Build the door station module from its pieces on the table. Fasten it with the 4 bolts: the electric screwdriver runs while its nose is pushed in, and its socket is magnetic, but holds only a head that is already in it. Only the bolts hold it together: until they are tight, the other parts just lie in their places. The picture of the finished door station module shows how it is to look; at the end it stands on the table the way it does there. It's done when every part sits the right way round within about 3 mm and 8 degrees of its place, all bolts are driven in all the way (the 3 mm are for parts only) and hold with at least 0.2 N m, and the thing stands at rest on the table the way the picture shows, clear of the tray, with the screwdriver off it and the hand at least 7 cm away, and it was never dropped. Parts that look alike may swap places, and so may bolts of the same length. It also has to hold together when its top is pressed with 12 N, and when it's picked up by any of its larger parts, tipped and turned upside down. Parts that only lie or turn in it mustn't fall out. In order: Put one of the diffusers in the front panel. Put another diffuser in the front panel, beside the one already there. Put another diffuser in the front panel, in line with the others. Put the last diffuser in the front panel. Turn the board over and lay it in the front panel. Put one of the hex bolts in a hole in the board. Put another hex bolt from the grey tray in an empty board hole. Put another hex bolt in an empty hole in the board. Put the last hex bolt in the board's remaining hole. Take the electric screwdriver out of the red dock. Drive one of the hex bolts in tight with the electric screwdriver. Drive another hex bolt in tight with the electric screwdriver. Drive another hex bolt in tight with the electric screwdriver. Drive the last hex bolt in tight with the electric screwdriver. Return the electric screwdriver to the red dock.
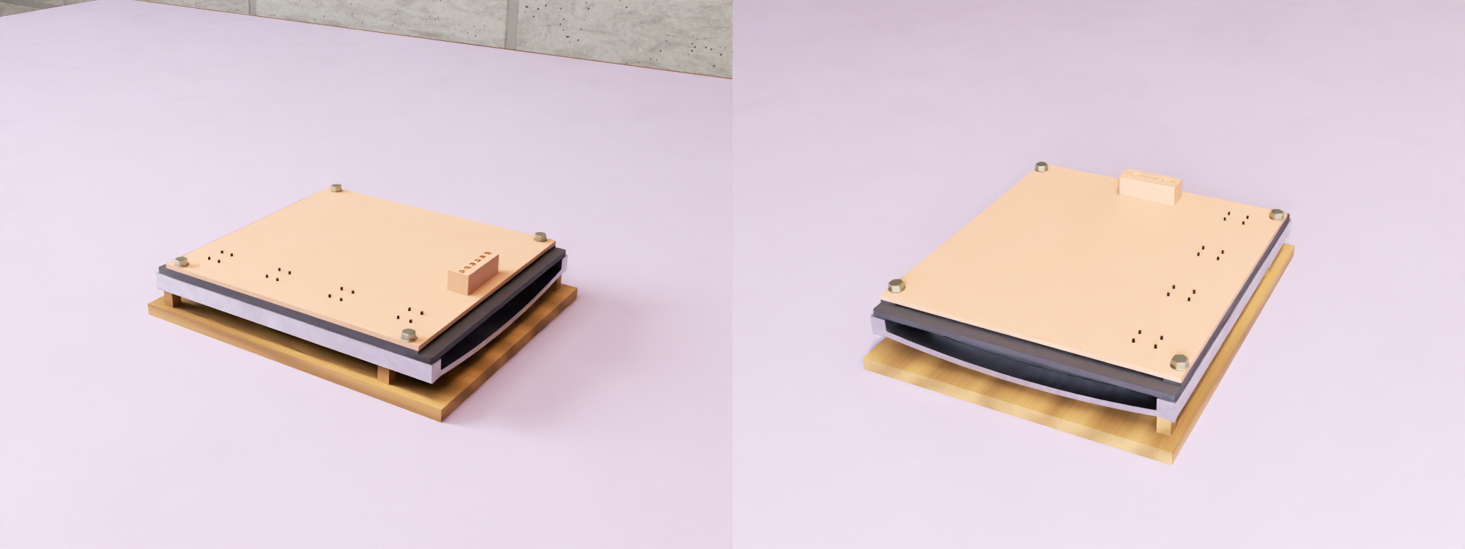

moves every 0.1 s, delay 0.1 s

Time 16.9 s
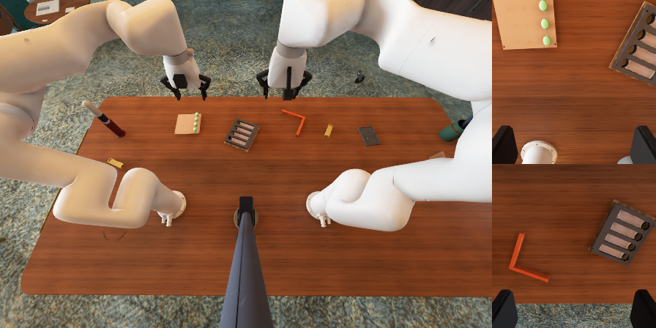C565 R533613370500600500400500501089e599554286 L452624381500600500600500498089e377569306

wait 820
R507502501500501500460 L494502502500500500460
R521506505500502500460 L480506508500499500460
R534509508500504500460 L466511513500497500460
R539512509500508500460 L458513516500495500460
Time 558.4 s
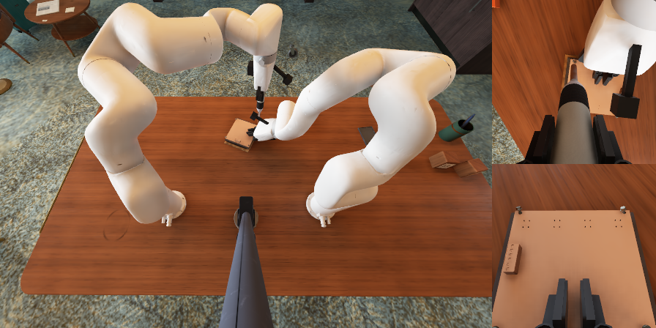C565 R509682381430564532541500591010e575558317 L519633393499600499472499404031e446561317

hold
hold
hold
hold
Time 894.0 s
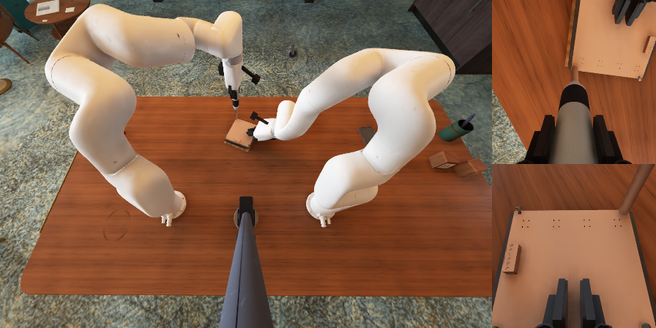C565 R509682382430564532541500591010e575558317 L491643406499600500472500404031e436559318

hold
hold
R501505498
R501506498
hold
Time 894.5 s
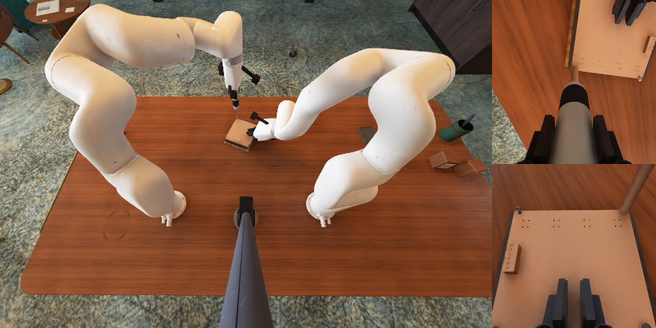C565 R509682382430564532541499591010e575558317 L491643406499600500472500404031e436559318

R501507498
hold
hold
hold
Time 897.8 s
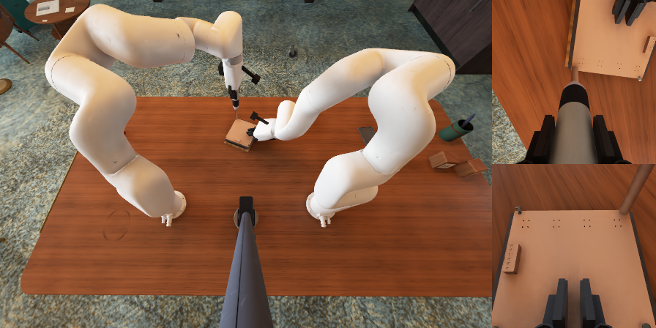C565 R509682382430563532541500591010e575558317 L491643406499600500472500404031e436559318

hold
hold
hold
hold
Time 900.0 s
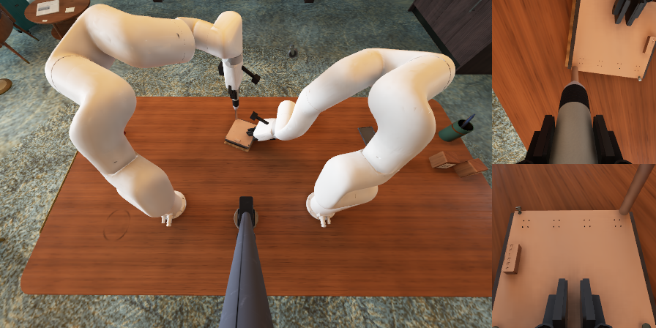C565 R509682382430563532541500591010e575558317 L491643406499600500472500404031e436559318

hold
hold
hold
hold
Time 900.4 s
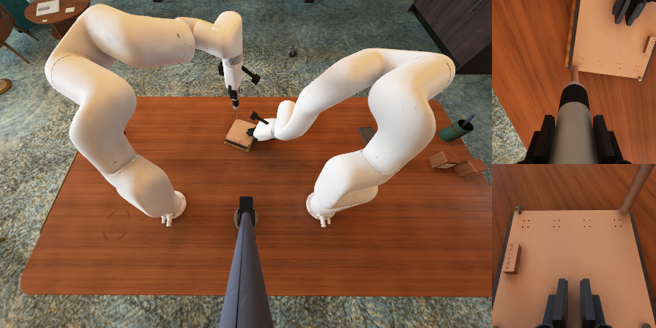C565 R509682382430563532541500591010e575558317 L491643406499600500472500404031e436559318

hold
hold
hold
hold
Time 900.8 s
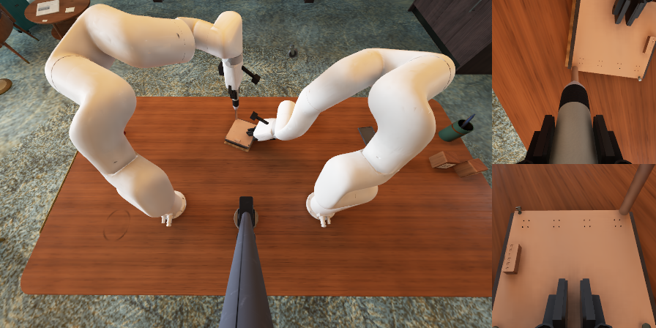C565 R509682382430563532541500591010e575558317 L491643406499600500472500404031e436559318

hold
hold
hold
hold
hold
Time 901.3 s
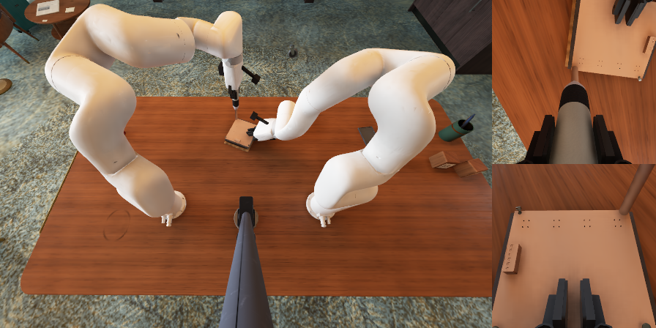C565 R509682382430563532541500591010e575558317 L491643406499600500472500404031e436559318

hold
hold
hold
hold
hold
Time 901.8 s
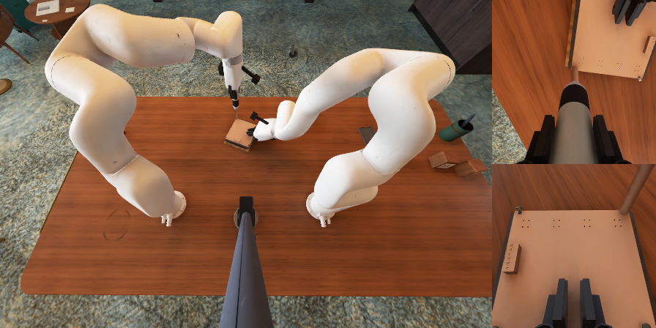C565 R509682382430563532541500591010e575558317 L491643406499600500472500404031e436559318

hold
hold
hold
hold
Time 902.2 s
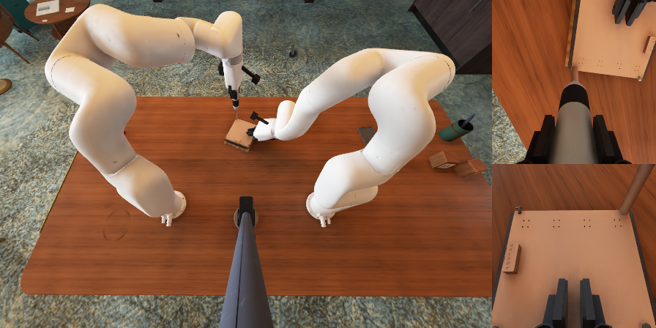C565 R509682382430563532541500591010e575558317 L491643406499600500472500404031e436559318

hold
hold
hold
hold
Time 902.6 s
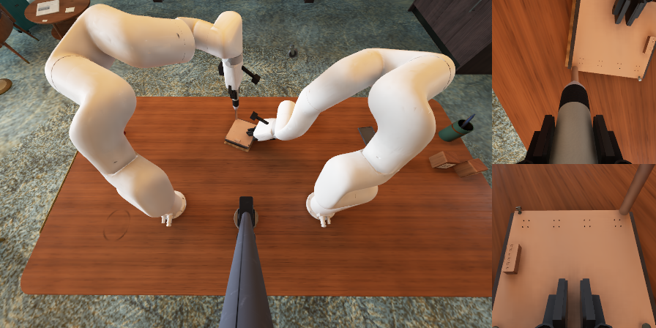C565 R509682382430563532541500591010e575558317 L491643406499600500472500404031e436559318

hold
hold
hold
hold
hold
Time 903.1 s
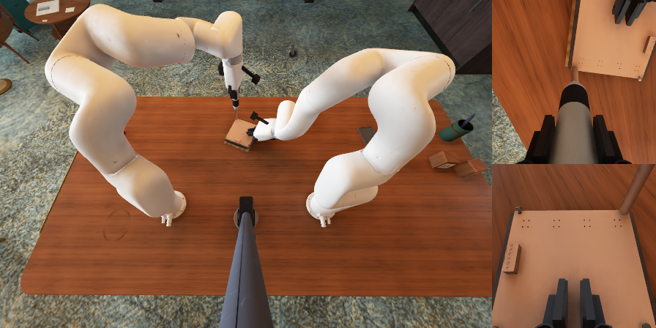C565 R509682382430563532541500591010e575558317 L491643406499600500472500404031e436559318

hold
hold
hold
hold
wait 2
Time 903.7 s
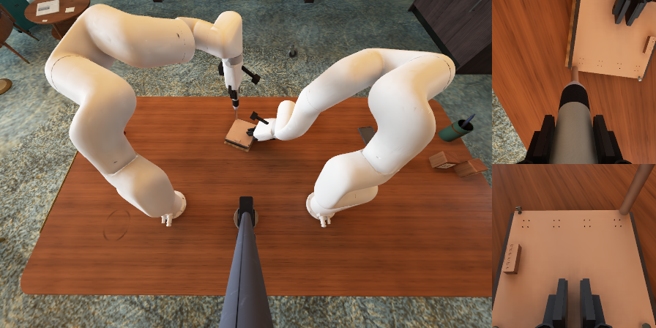C565 R509682382430563532541500591010e575558317 L491643406499600500472500404031e436559318

hold
hold
hold
hold
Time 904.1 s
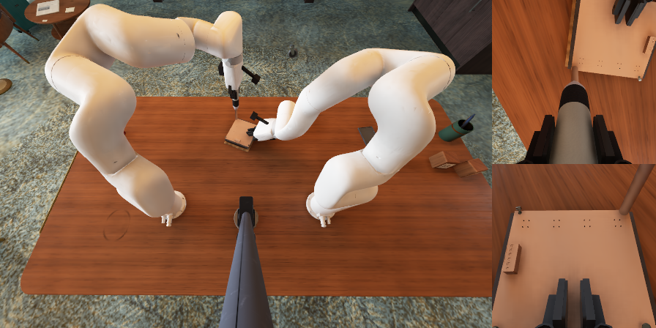C565 R509682382430563532541500591010e575558317 L491643406499600500472500404031e436559318

hold
hold
hold
hold
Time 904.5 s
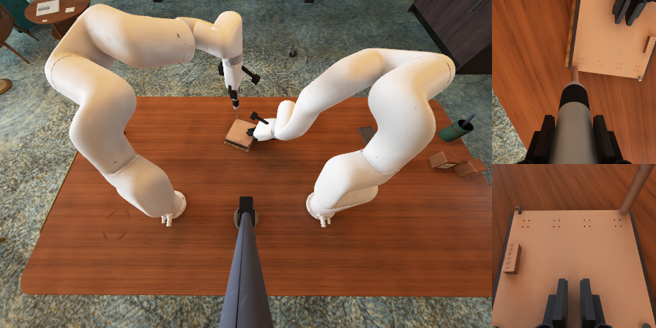C565 R509682382430563532541500591010e575558317 L491643406499600500472500404031e436559318

hold
hold
hold
hold
hold
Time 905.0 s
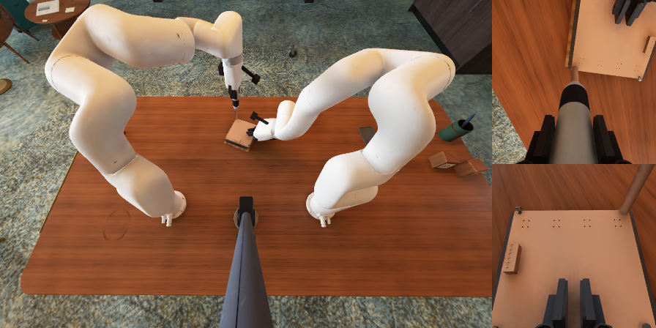C565 R509682382430563532541500591010e575558317 L491643406499600500472500404031e436559318

hold
hold
hold
hold
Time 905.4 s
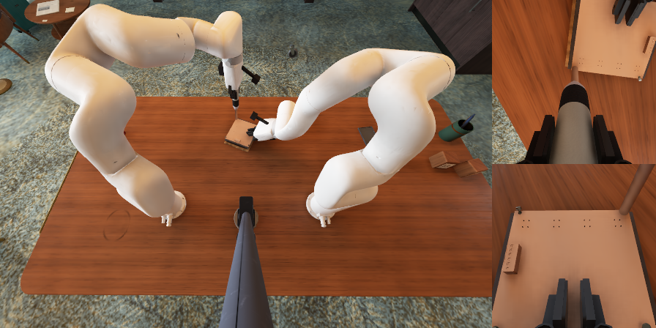C565 R509682382430563532541500591010e575558317 L491643406499600500472500404031e436559318

hold
hold
hold
hold
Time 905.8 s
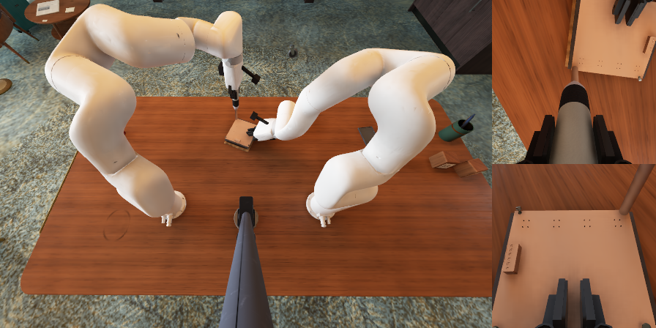C565 R509682382430563532541500591010e575558317 L491643406499600500472500404031e436559318

hold
hold
hold
hold
hold
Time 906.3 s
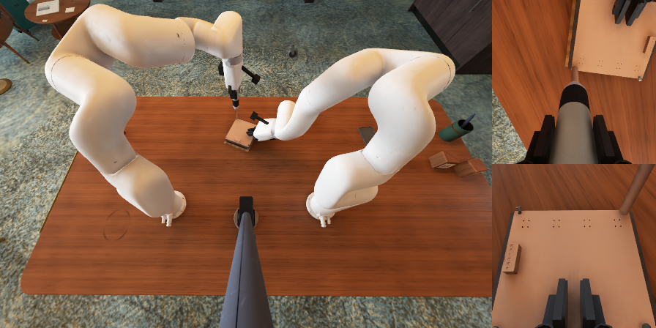C565 R509682382430563532541500591010e575558317 L491643406499600500472500404031e436559318

hold
hold
hold
hold
hold
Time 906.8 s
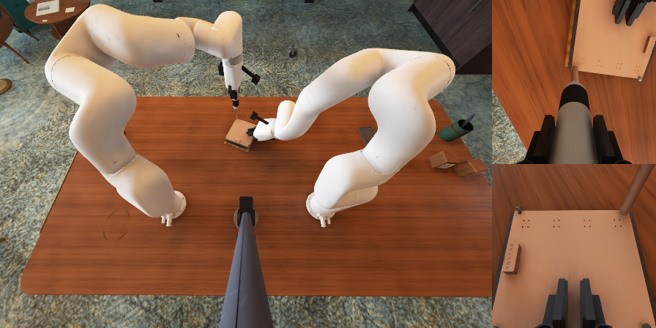C565 R509682382430563532541500591010e575558317 L491643406499600500472500404031e436559318

hold
hold
hold
hold
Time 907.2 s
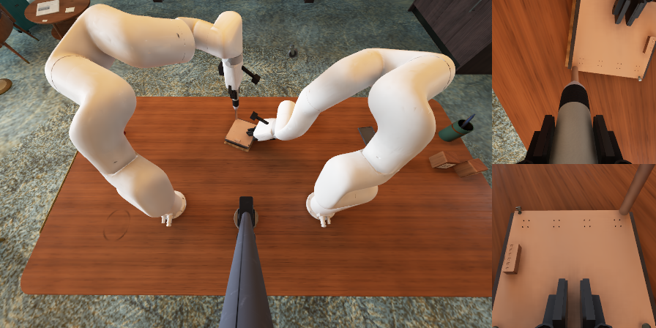C565 R509682382430563532541500591010e575558317 L491643406499600500472500404031e436559318

hold
hold
hold
hold
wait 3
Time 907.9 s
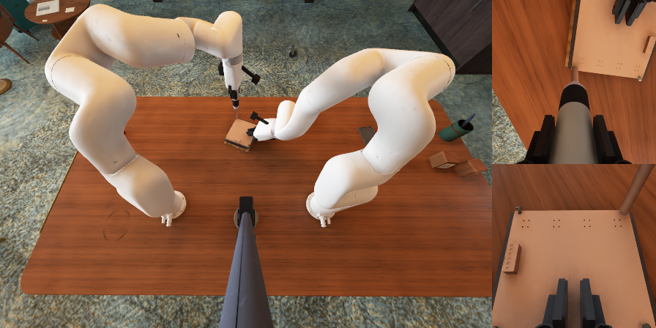C565 R509682382430563532541500591010e575558317 L491643406499600500472500404031e436559318

hold
hold
hold
hold
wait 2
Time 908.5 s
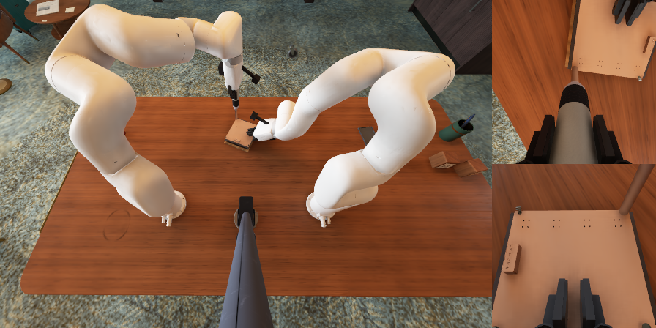C565 R509682382430563532541500591010e575558317 L491643406499600500472500404031e436559318

hold
hold
hold
hold
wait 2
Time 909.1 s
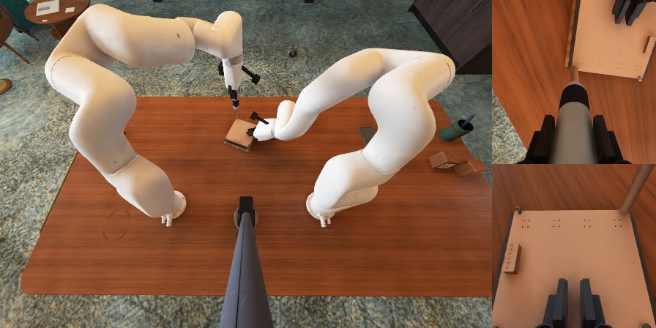C565 R509682382430563532541499591010e575558317 L491643406499600500472500404031e436559318

hold
hold
hold
hold
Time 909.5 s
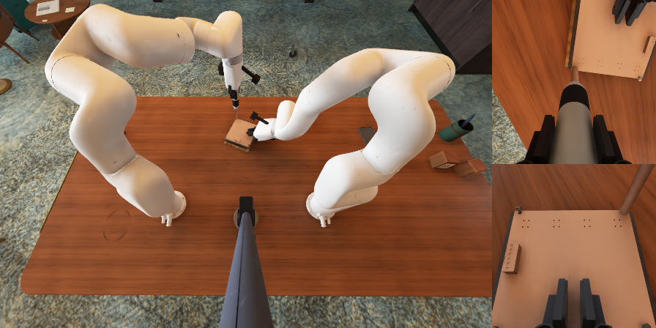C565 R509682382430563532541499591010e575558317 L491643406500600500472500404031e436559318

hold
hold
hold
hold
hold
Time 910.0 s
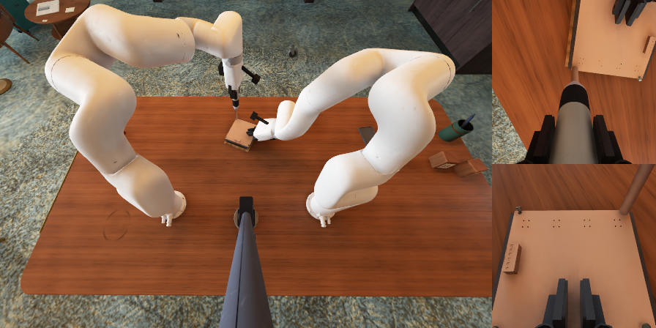C565 R509682382430563532541499591010e575558317 L491643406500600500472500404031e436559318

hold
hold
hold
hold
hold
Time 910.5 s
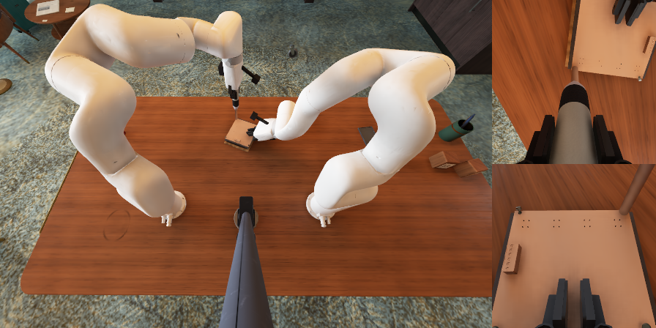C565 R509682382430563532541499591010e575558317 L491643406500600500472500404031e436559318

hold
hold
hold
hold
hold
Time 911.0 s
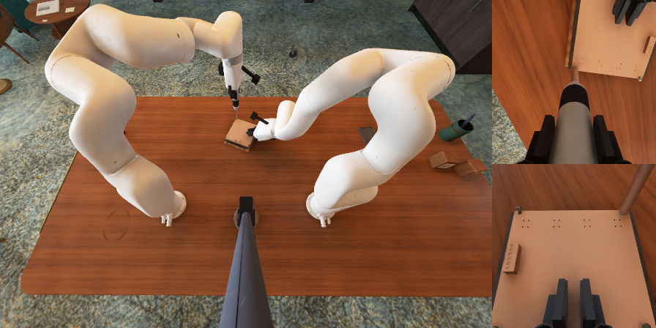C565 R509682382430563532541499591010e575558317 L491643406499600500472500404031e436559318

hold
hold
hold
hold
hold
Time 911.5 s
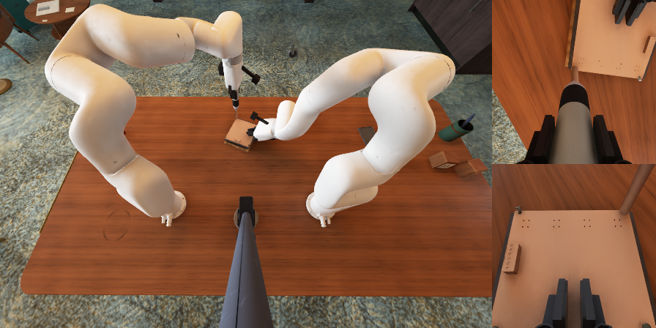C565 R509682382430563532541499591010e575558317 L491643406499600500472500404031e436559318

hold
hold
hold
hold
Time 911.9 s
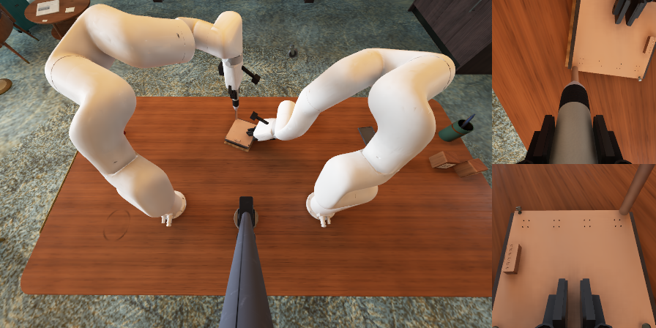C565 R509682382430563532541499591010e575558317 L491643406499600500472500404031e436559318

hold
hold
hold
hold
hold
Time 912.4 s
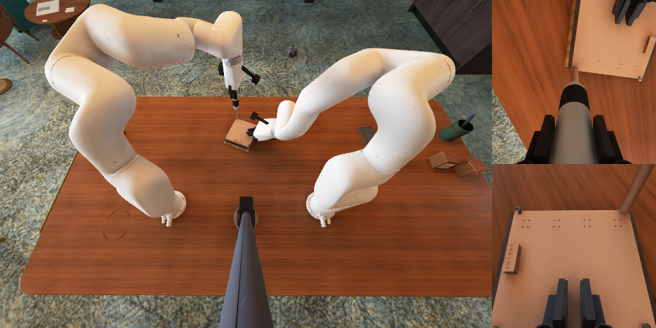C565 R509682382430563532541499591010e575558317 L491643406500600500472500404031e436559318

hold
hold
hold
hold
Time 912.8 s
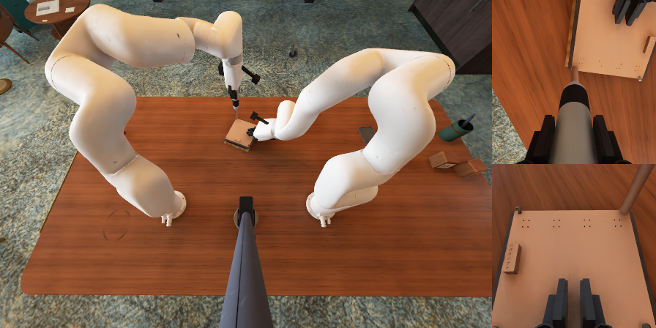C565 R509682382430563532541499591010e575558317 L491643406500600500472500404031e436559318

hold
hold
hold
hold
hold
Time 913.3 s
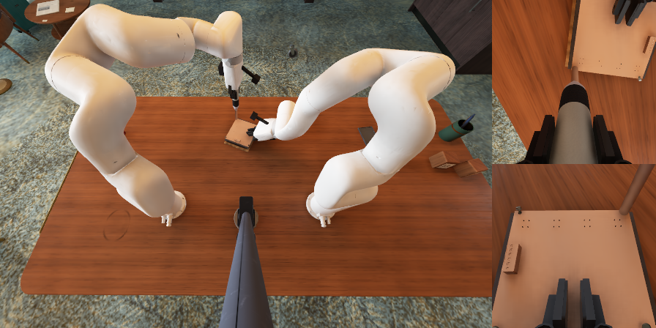C565 R509682382430563532541499591010e575558317 L491643406500600500472500404031e436559318

hold
hold
hold
hold
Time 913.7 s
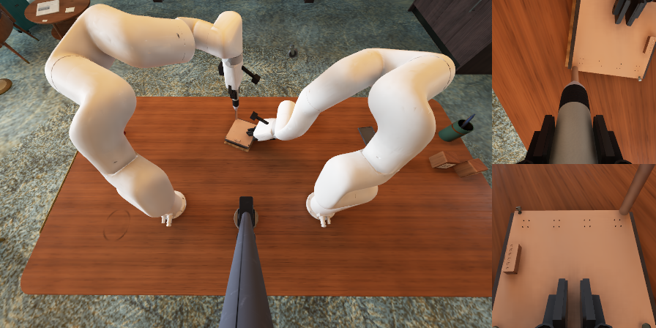C565 R509682382430563532541499591010e575558317 L491643406500600500472500404031e436559318

hold
hold
hold
hold
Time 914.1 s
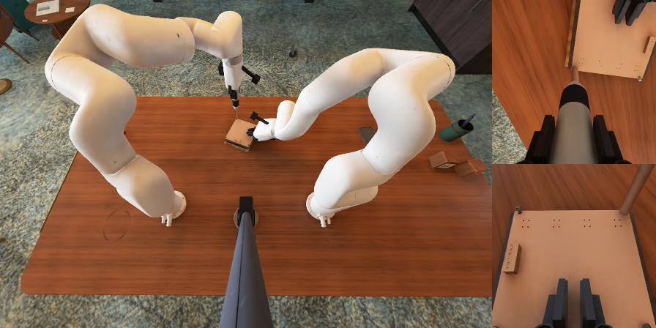C565 R509682382430563532541499591010e575558317 L491643406500600500472500404031e436559318

hold
hold
hold
hold
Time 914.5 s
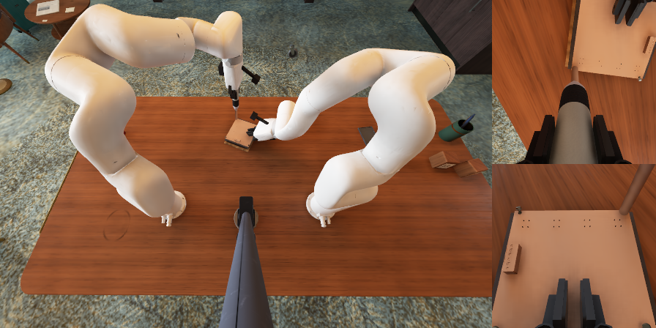C565 R509682382430563532541499591010e575558317 L491643406499600500472500404031e436559318

hold
hold
hold
hold
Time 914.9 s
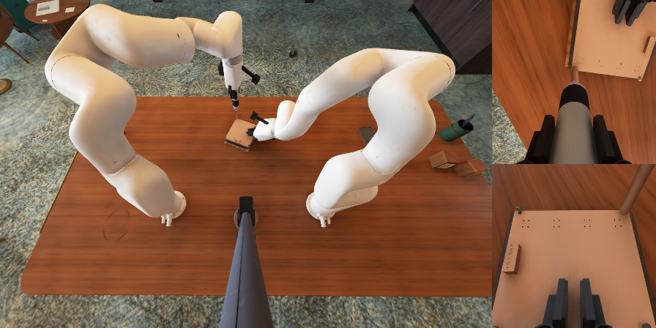C565 R509682382430563532541499591010e575558317 L491643406500600500472500404031e436559318

hold
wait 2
L500503499
L500495500
L498487499
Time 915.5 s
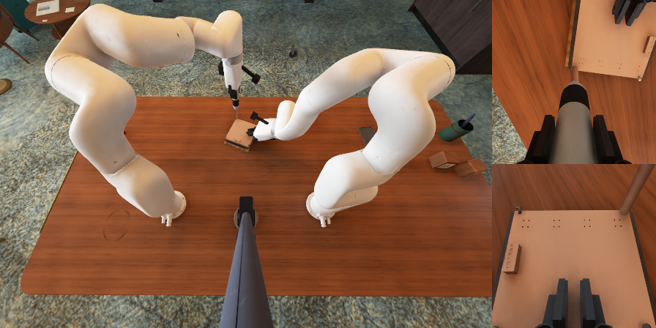C565 R509682382430563532541499591010e575558317 L491642406499600500472500404031e436559318

L495481497500500499500
L487475492499500497500
L474484484498500492500
L463492477498500487500
